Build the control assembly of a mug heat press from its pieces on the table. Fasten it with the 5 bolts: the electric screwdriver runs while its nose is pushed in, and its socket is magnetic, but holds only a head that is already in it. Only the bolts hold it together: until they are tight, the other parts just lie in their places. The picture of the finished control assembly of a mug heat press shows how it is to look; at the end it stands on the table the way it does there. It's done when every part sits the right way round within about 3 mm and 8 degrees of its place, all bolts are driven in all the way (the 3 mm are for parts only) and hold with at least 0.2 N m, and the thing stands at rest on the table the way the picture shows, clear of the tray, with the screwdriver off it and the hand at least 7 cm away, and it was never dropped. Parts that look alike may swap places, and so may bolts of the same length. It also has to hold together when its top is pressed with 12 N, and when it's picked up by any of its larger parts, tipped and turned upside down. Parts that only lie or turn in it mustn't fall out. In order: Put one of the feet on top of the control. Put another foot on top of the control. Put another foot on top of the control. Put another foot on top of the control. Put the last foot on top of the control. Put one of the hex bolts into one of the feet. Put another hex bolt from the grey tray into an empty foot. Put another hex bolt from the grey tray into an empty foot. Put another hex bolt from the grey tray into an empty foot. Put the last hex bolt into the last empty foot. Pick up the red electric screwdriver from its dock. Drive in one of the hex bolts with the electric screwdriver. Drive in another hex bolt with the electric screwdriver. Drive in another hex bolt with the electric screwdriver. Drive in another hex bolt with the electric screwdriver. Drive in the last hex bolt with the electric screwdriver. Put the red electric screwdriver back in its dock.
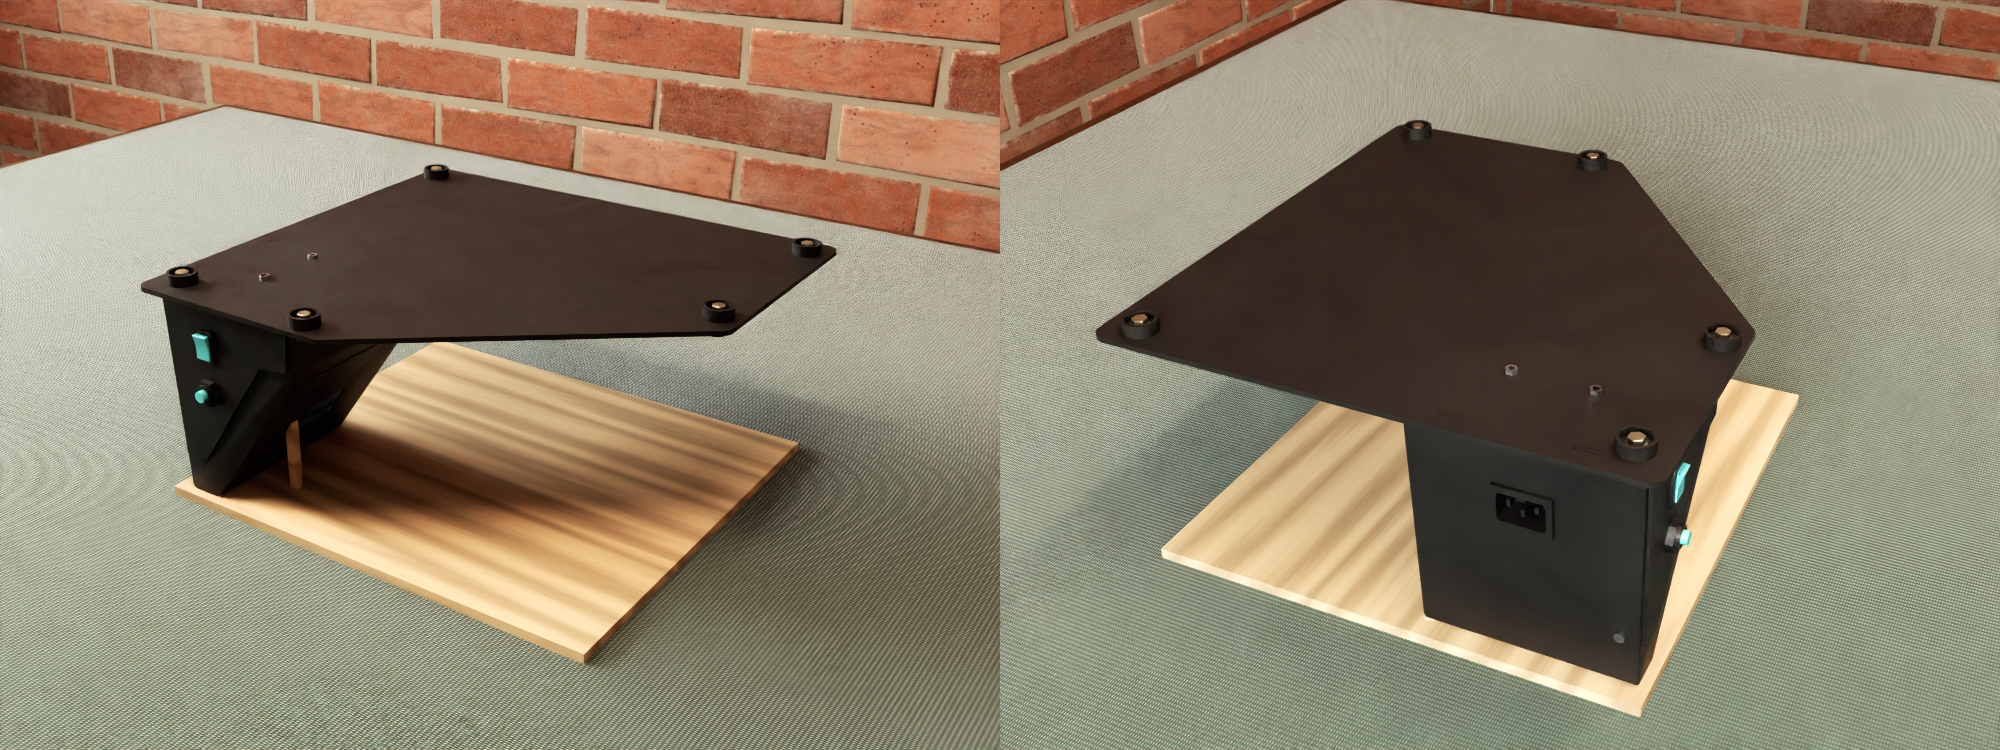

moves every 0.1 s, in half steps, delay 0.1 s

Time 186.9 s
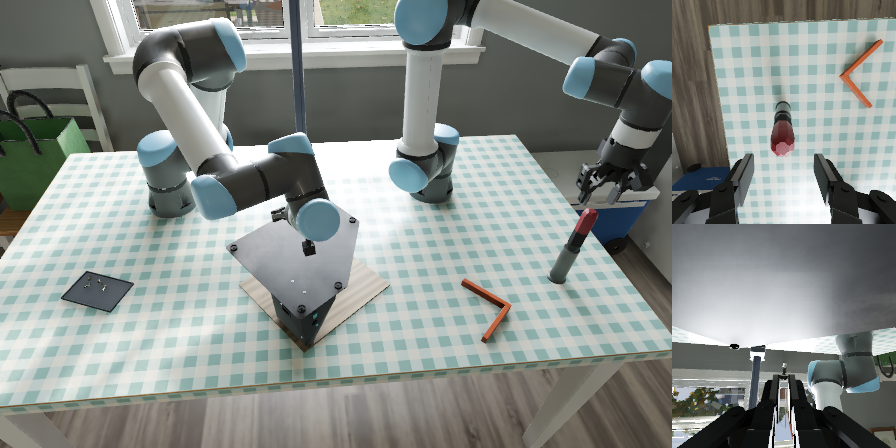C543 R476667447476555580405502470008 L648654438500600501400500495060

R610504522530502506500
R606506522528500506500
R599508523524500504500
R584516521519502502500
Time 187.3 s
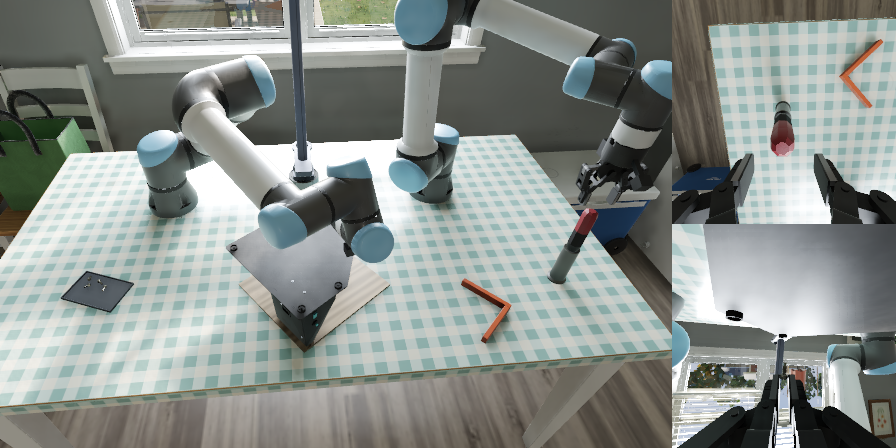C543 R499667451474538589405504470008 L648654438500600501400500495060

R559526515514502502500
R532532507
R514532504
R504526502503502499500
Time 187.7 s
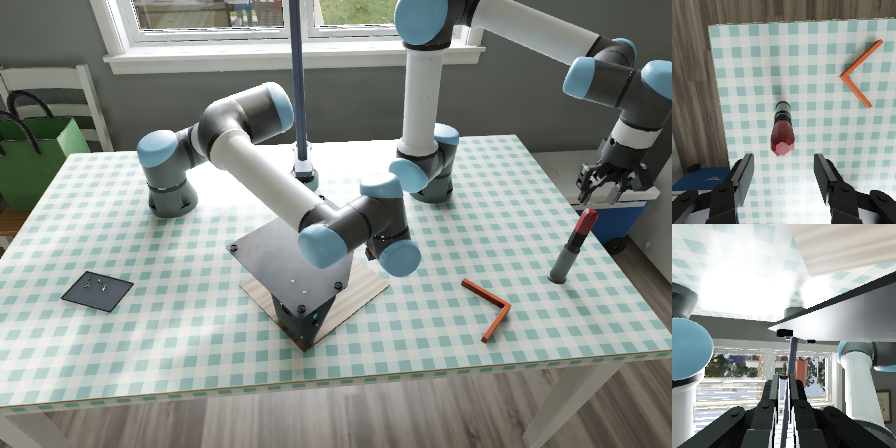C543 R510672454473531591405505470008 L648654438499600501400500495060

R500518500
R500508500
hold
hold
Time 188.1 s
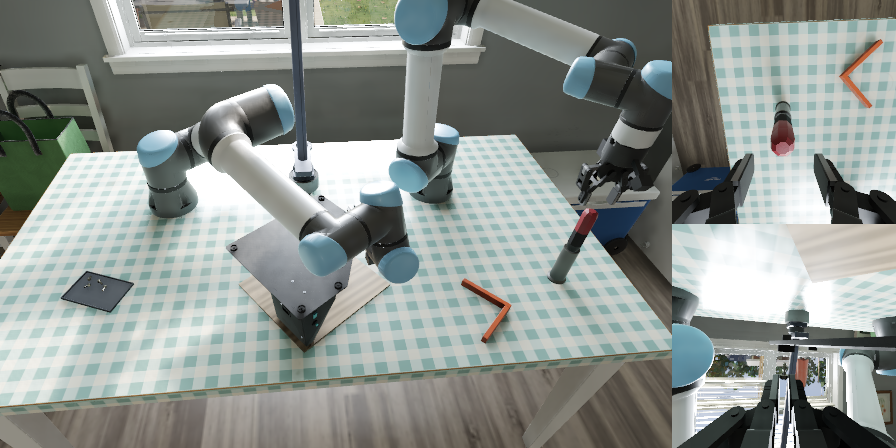C543 R510675454474530592404505471008 L648654438499600501400499495060

hold
hold
R500502500
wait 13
R501500498
R499502497503500499500
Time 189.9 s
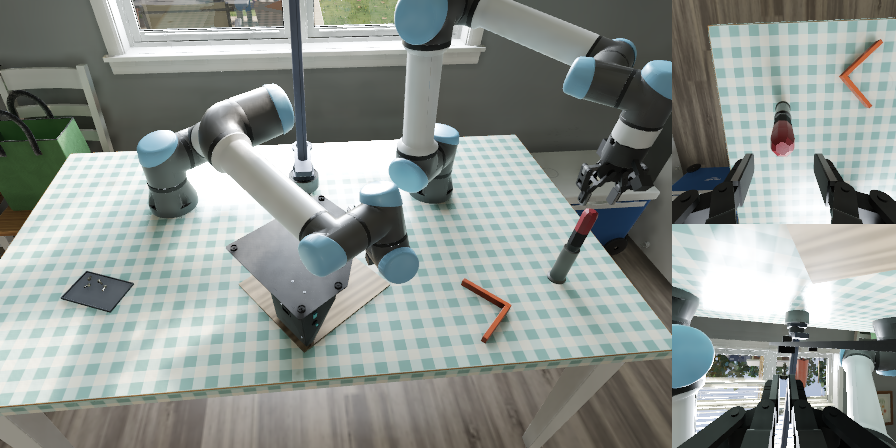C543 R510676454474530592404506471008 L648654438499600501400499495060

R499506497503500497500
R500508500
R500506500
R500506500
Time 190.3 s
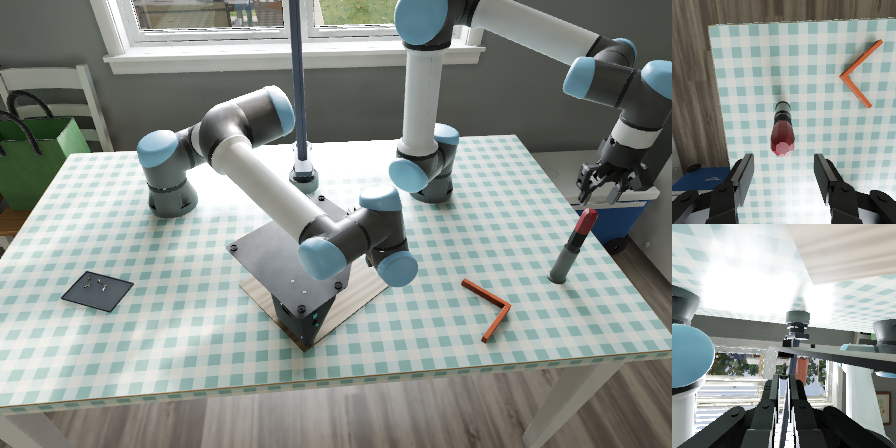C543 R510677454474529592404507471008 L648654438499600501400499495060

hold
hold
hold
R500500500
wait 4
R500502500502500501500
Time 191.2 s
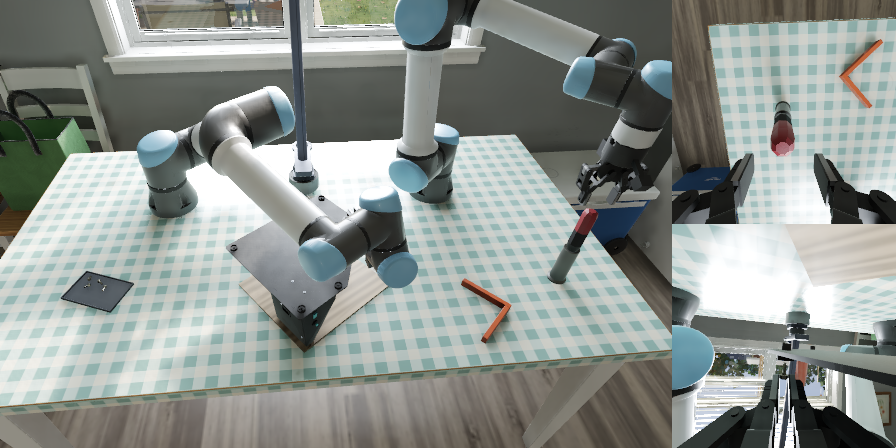C543 R510677454474529592404507471008 L648654438499600501400499495060

hold
hold
R500500500
R500502500
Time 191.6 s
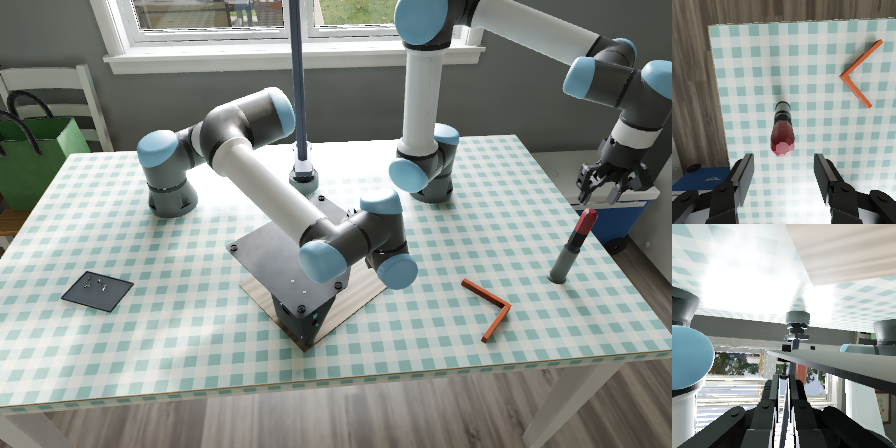C543 R510678454474528592404507471008 L648654438499600501400499495060

R500502500
R500502500
R500504500
R500504500
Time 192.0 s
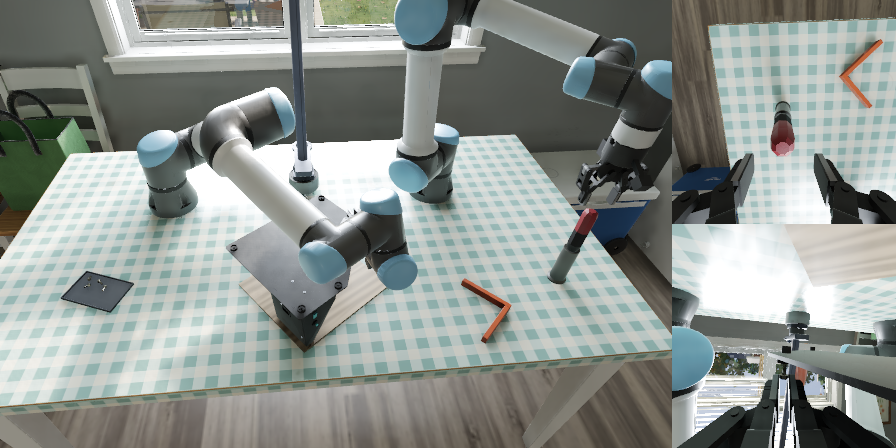C543 R510678454474528592404507471008 L648654438499600501400499495060

hold
R500502500
R500504500
hold
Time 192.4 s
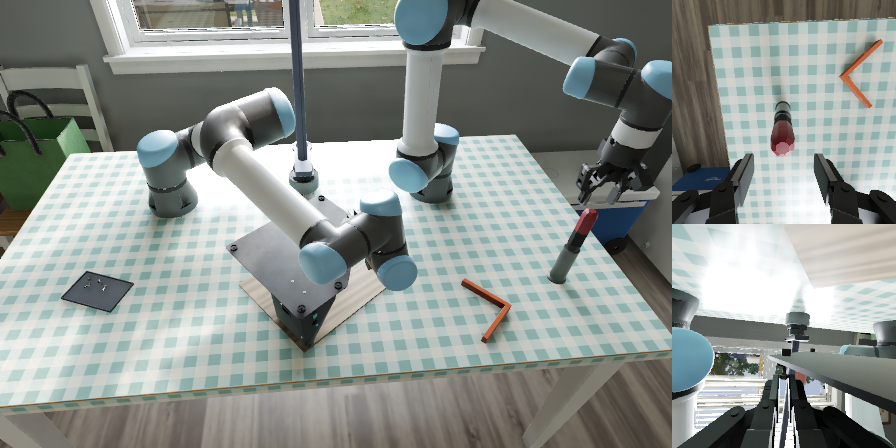C543 R510679454474528592404507471008 L648654438499600501400499495060

R500502500
R500502500
R500504500
hold
hold
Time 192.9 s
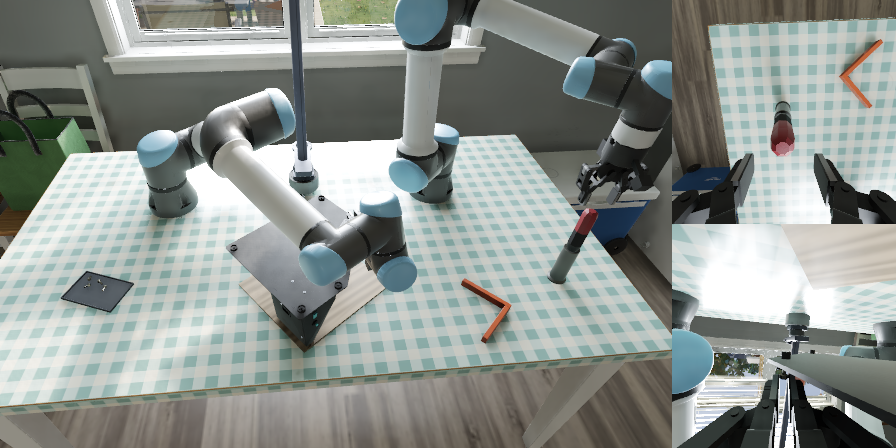C543 R510680454474528592404507471008 L648654438499600501400499495060

R500500500
R500502500
hold
R500502500
R500502500
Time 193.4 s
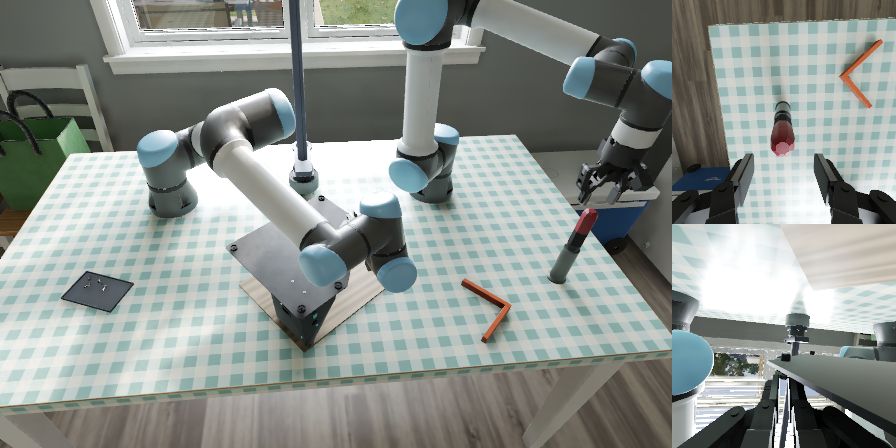C543 R510680454474528592404507471008 L648654438499600501400499495060

R500504500
hold
R500502500
R500502500
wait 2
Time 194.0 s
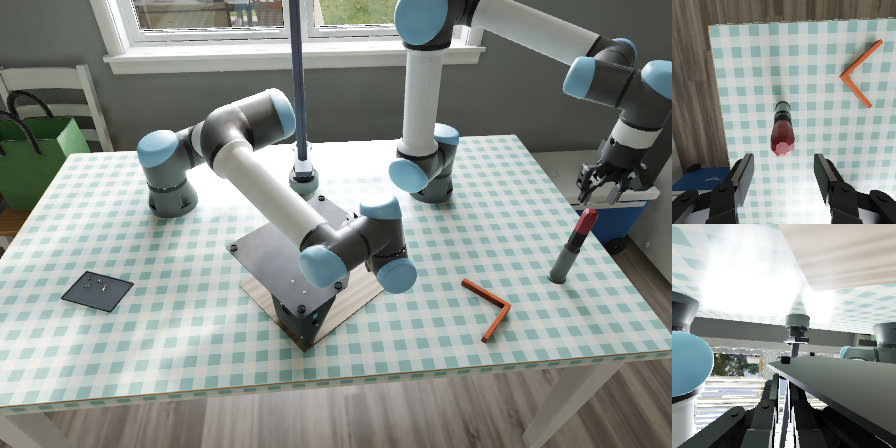C543 R510681454474528592404507471008 L648654438499600501400499495060

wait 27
R500502500500500500516
hold
hold
hold
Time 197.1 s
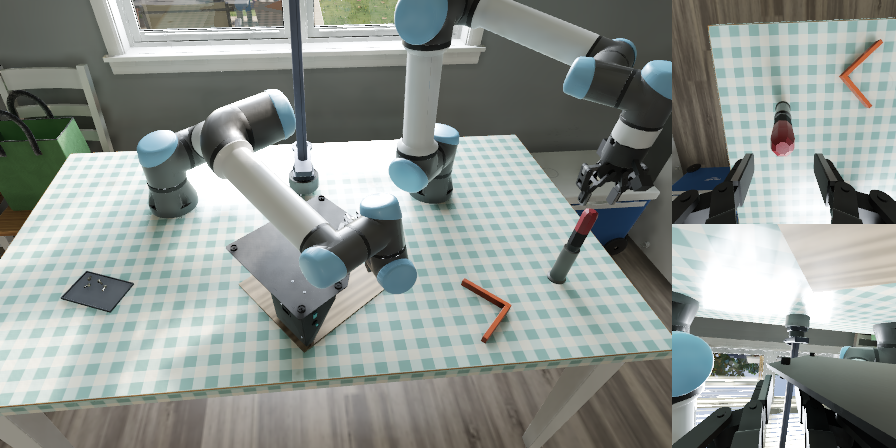C543 R510681454474528592404507471024 L648654438499600501400499495060

hold
R500486500
R498470499
R477464497498500499500
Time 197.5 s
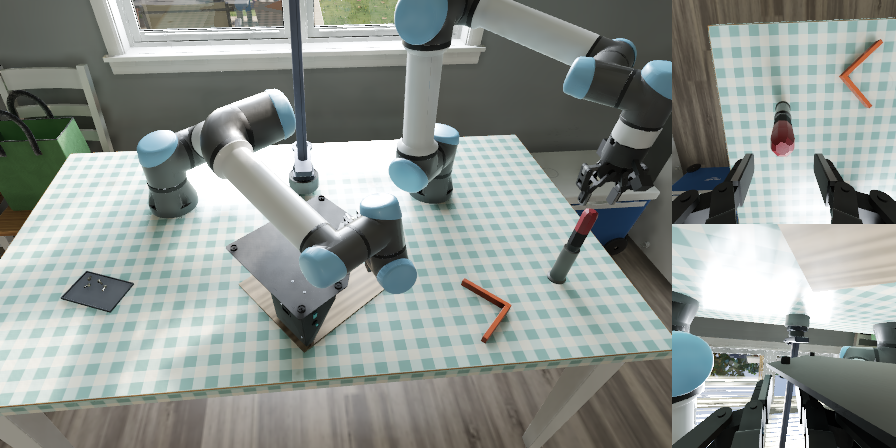C543 R510680454474528593404507471024 L648654438499600501400499495060

R452468495494498498500
R425476492492496494500
R403486488487494490503
R395492485483494488500
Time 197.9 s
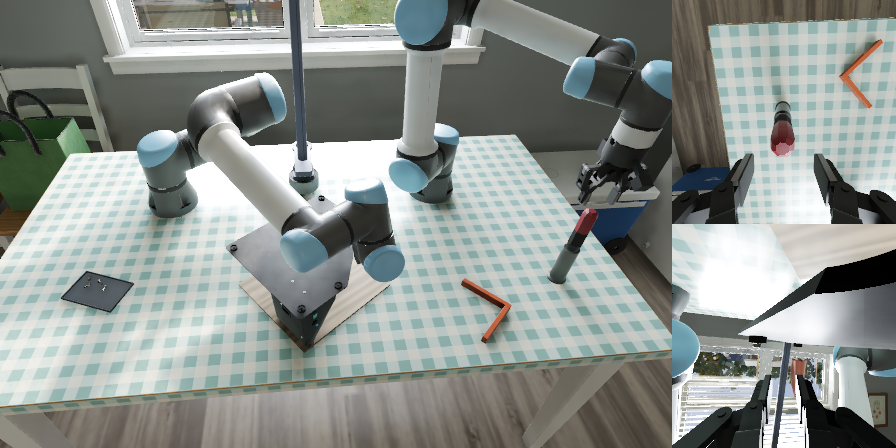C543 R500673453474532591405508470024 L648654438499600501400499495060

R393494486482492490494
R393498486481490489500
R393500484481490489500
R395502485481490489500
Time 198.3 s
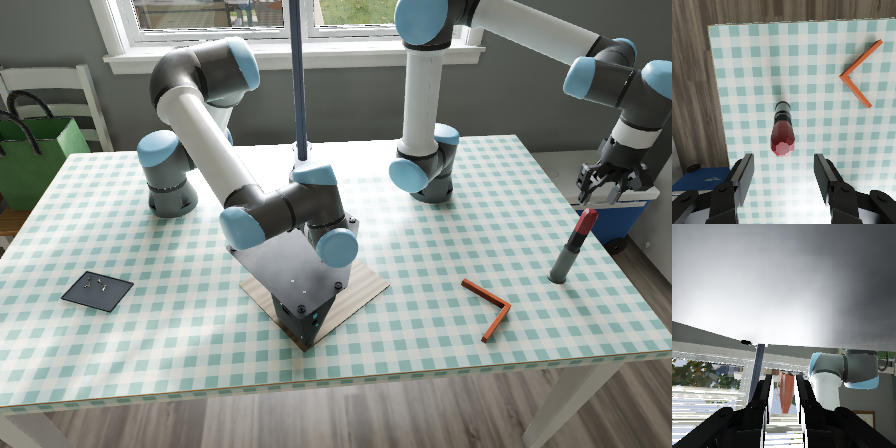C543 R477672450473544586407512464022 L648654438499600501400499495060

R393504484481490489500
R395508485481488489500
R397512486481488489496
R395514485481488489500
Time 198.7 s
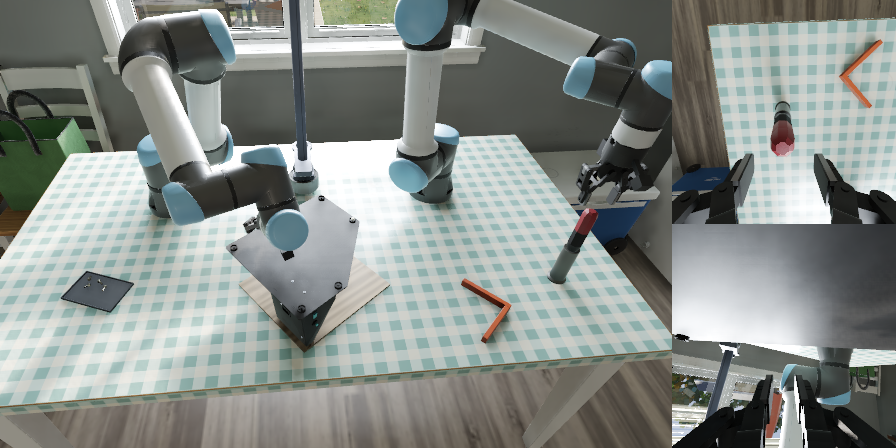C543 R454674447472556578411515457022 L648654438499600501400499495060

R394516482482488490500
R394518482482488492500
R396518483482488492500
R397518486482488492500
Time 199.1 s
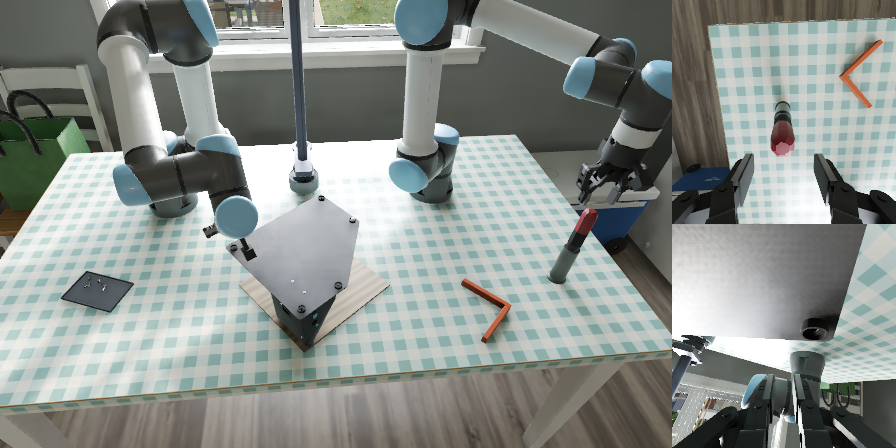C543 R430677444471567568416516448018 L648654438499600501400499495060

R399522487482488492497
R399522487482488492500
R395522485481486494500
R395522485481486494500
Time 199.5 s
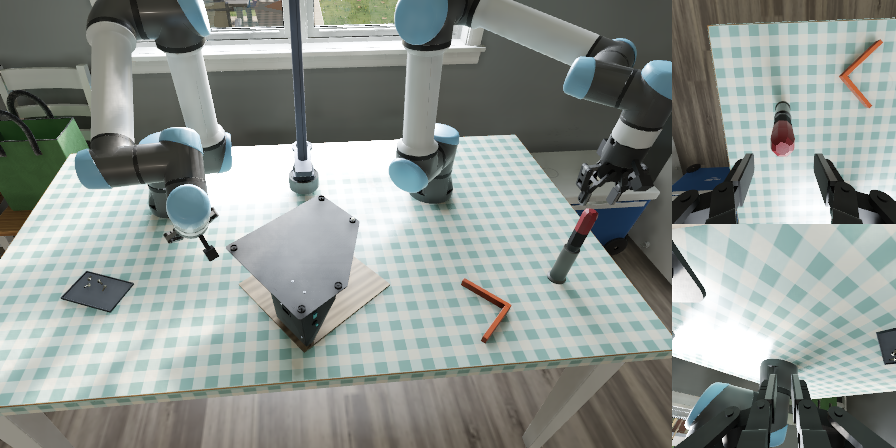C543 R408682441472577557421516440015 L648654438499600501400499495060

R397526486481486494500
R398528484481486494500
R398530484481486494503
R400534485481486494503
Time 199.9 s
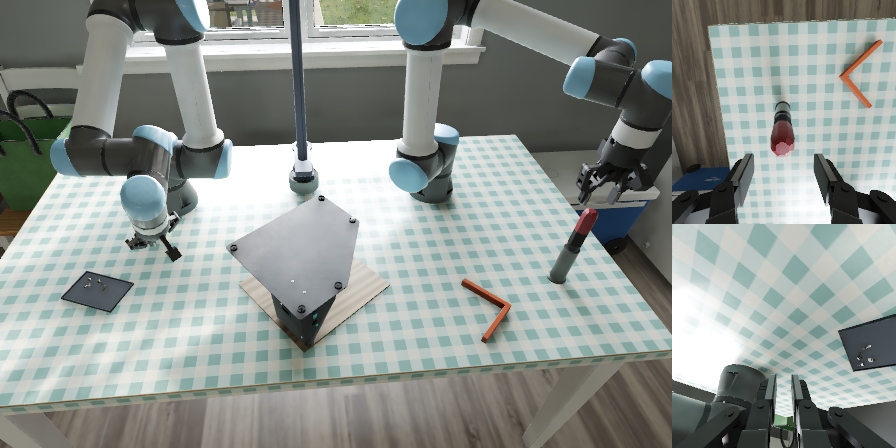C543 R385688438472585545428512432015 L648654438499600501400499495060

R400536485480486496495
R400538485482486497500
R402540486482486497500
R405542487484488497500
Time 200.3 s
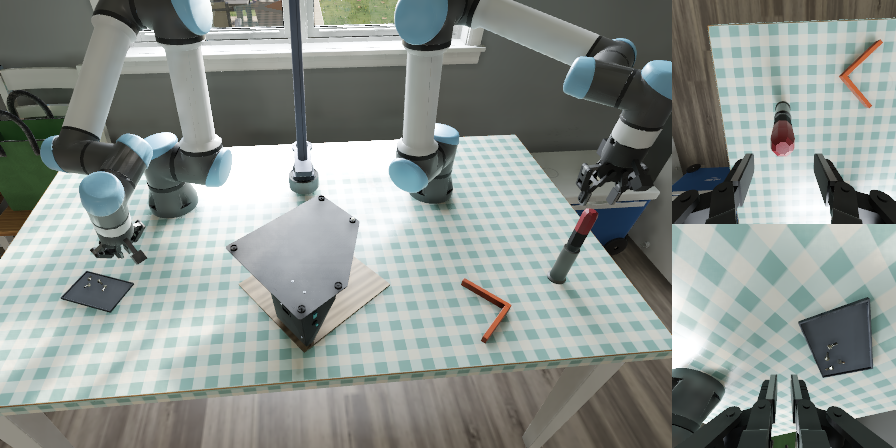C543 R363696436474591531435507424014 L648654438499600501400499495060

R412540488486490498500
R432540490489492500500
R456540492493494501500
R478536495
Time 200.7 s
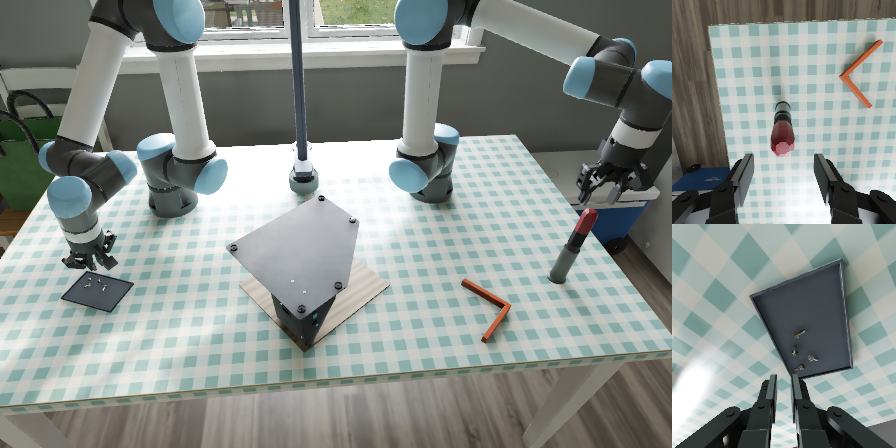C543 R345705434475595521440502420014 L648654438499600501400499495060

R493528497
R499520497
R499512497
R499506497
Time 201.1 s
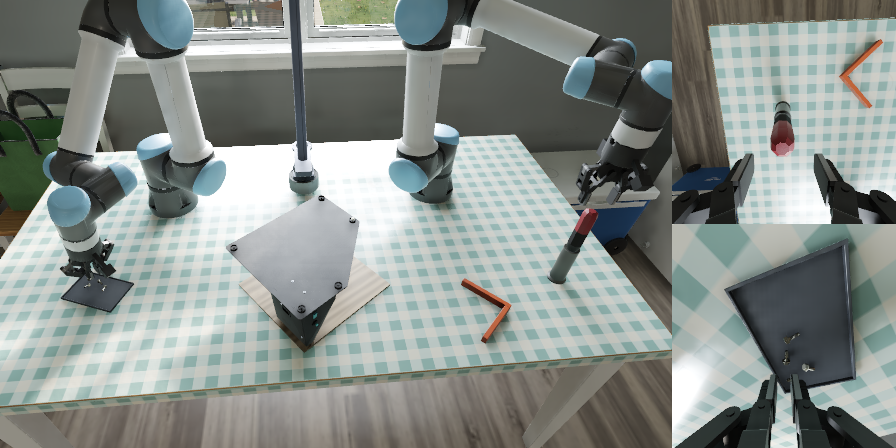C543 R342712433474595520441501419014 L648654438499600501400499495060

hold
hold
hold
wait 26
R501502498
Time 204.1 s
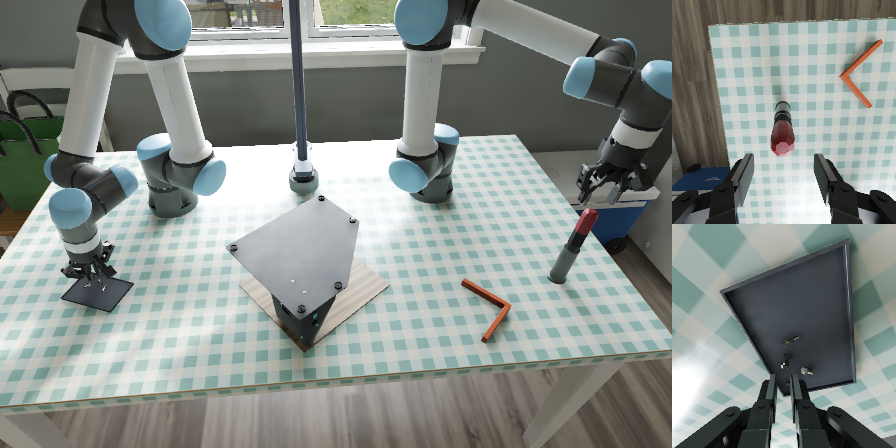C543 R342712433474595519441501419014 L648654438499600501400499495060

hold
R501504498
R501506498
hold
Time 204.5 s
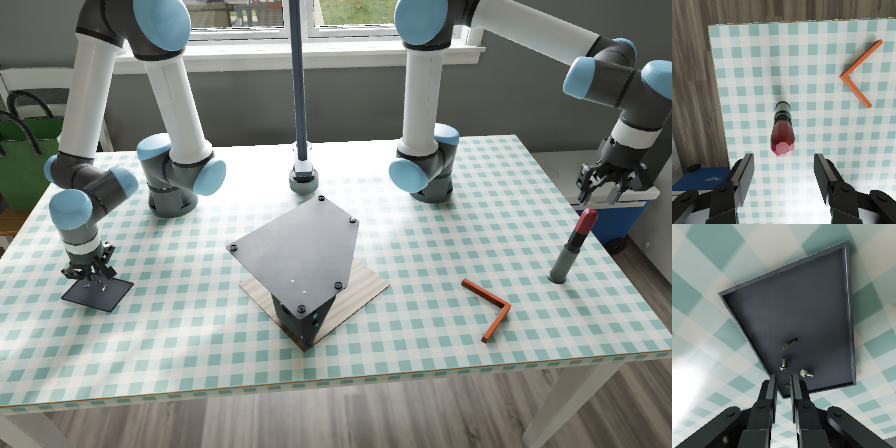C543 R342713433474595519441501419014 L648654438499600501400499495060

R500504500
R500504500
R500506500
R500506500
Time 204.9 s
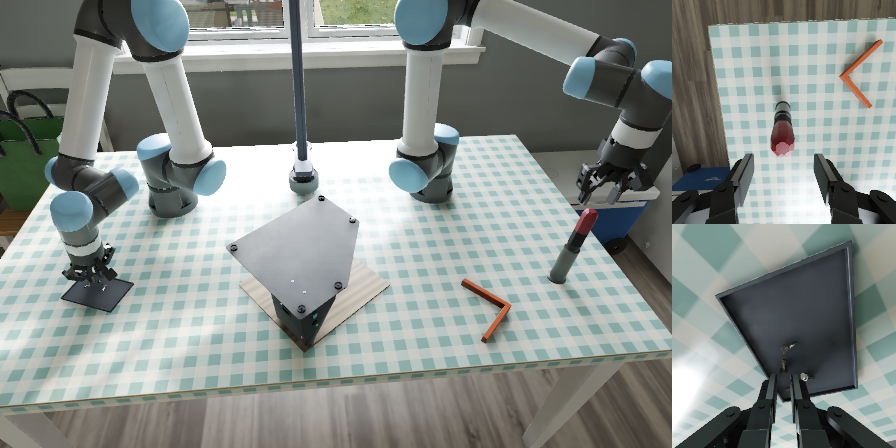C543 R342714433474595519441500419014 L648654438499600501400499495060

R500506500
R500504500
R500504500
R500506500
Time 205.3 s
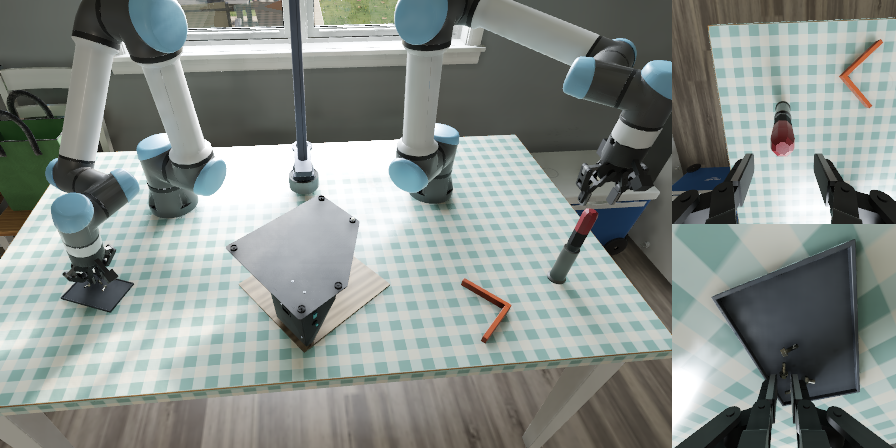C543 R342715433474595519441501419014 L648654438499600501400499495060

R500506500
R500504500
R500506500
hold
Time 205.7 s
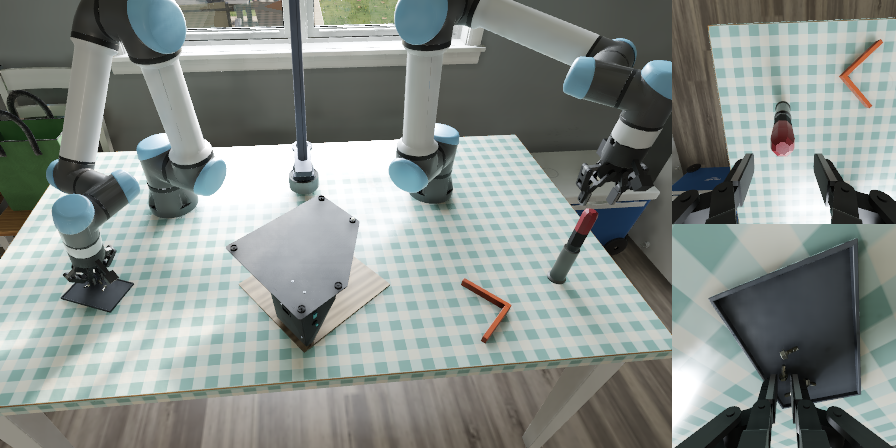C543 R342716433474595519441500419014 L648654438499600501400499495060

R499504502
hold
hold
hold
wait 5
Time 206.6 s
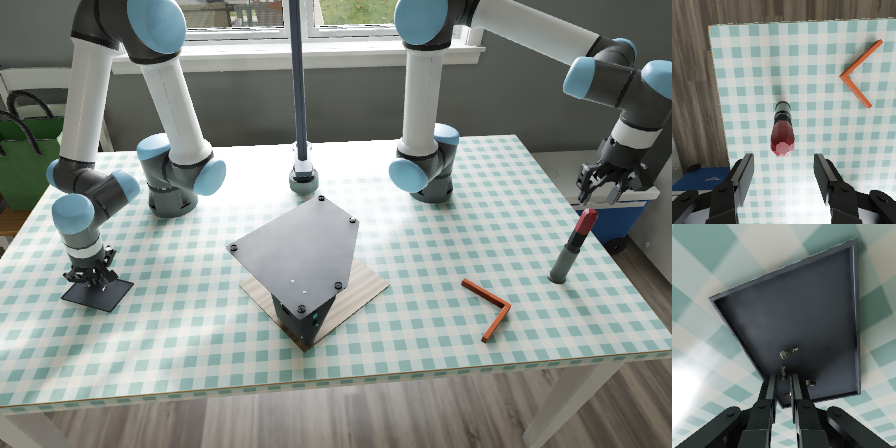C543 R342716433474595519441500419014 L648654438499600501400499495060

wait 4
R500504500500500500493
hold
hold
hold
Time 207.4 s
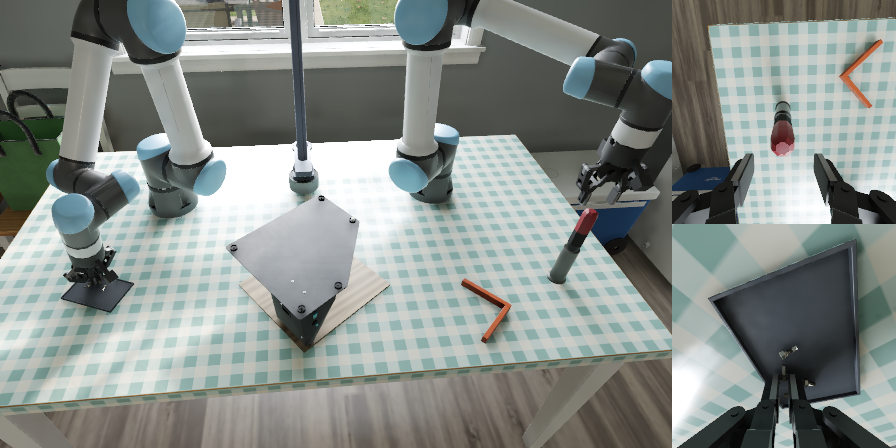C543 R342716432474595519441500419008 L648654438499600501400499495060

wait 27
R499488502
R502470501
R507454499502506496500
R518450499505512493500
R531456498510520491500
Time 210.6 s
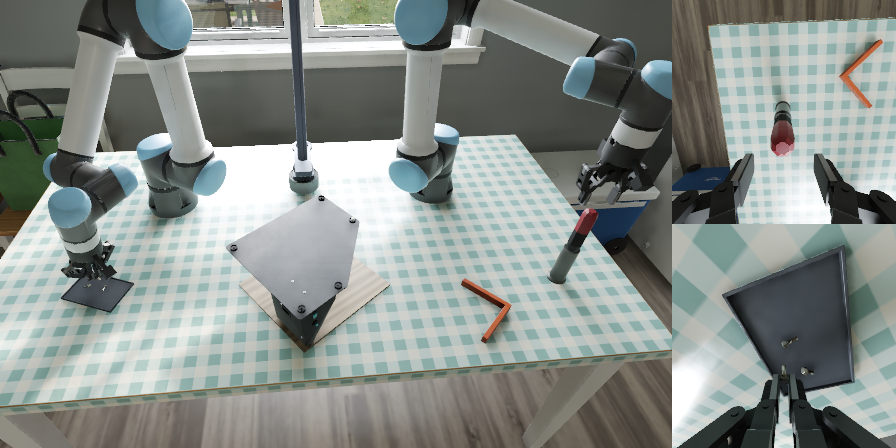C543 R343710433475595520440501420008 L648654438499600501400499495060

R545464498516528489500
R555470500518532488500
R559474499519532486500
R560478498521532487500
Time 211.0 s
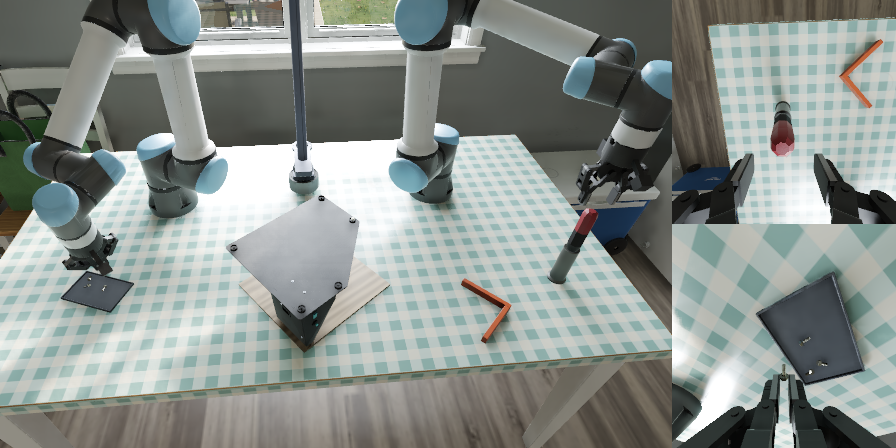C543 R352702432486594532427512433008 L648654438499600501400499495060

R558478497523532488500
R558478497522532490500
R557478499522532490500
R557480499524530491500
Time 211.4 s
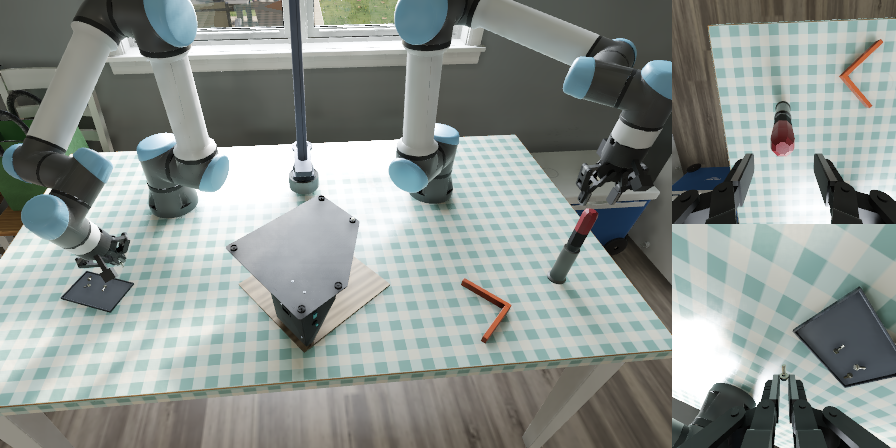C543 R365697432502588547415526455008 L648654438499600501400500495060

R558480497526530491500
R558480497526530491500
R558478497527528492500
R555478498527528492500
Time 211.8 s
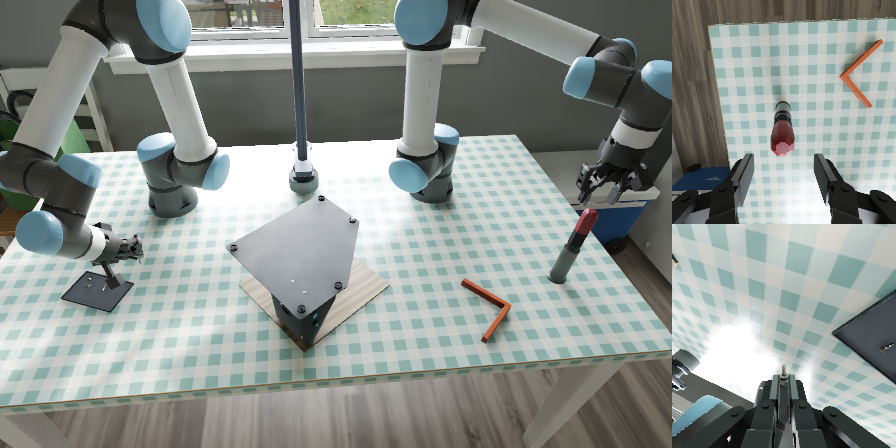C543 R377692432518579559409536479008 L648654438499600501400500495060

R555478498529528493500
R556478496528526495500
R556478496530526496500
R556478496532526496500
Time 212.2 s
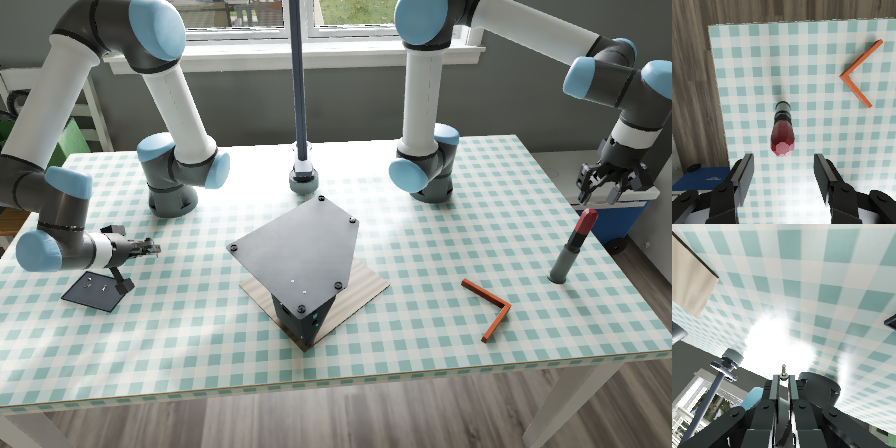C543 R389687431533565568409541505008 L648654438499600501400500495060

R556478496532524496500
R556478496533522495500
R556478496533522495500
R558478497534520497500
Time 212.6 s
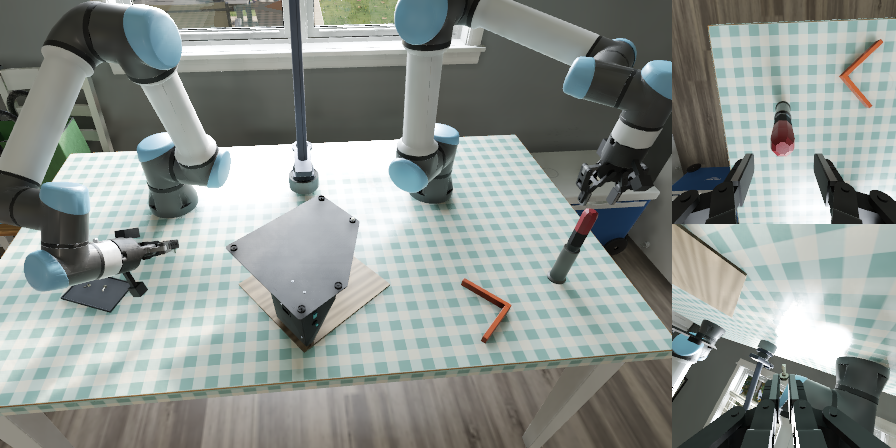C543 R402683430546548575412538530008 L648654438499600501400500495060

R558476497536520498500
R556478496536518498500
R554478495536518498500
R554478495537516496500
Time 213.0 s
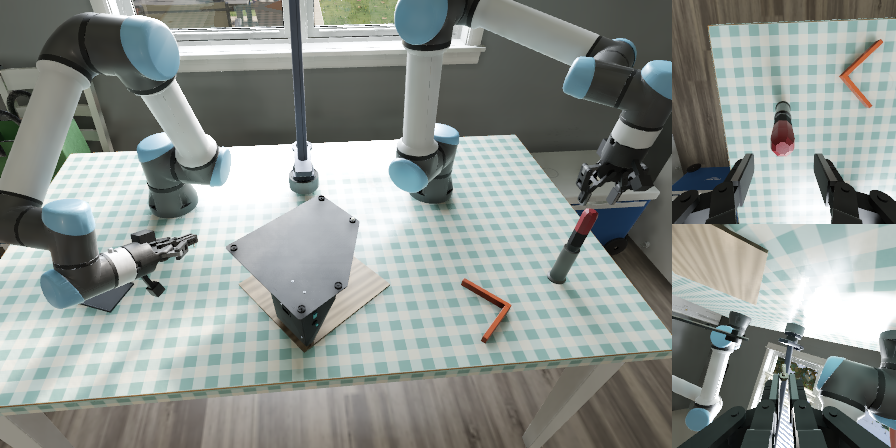C543 R414677430557529577418528550008 L648654438499600501400500495060

R554478495537514496500
R558478497538514497500
R559480495538512499500
R554492495534510497500
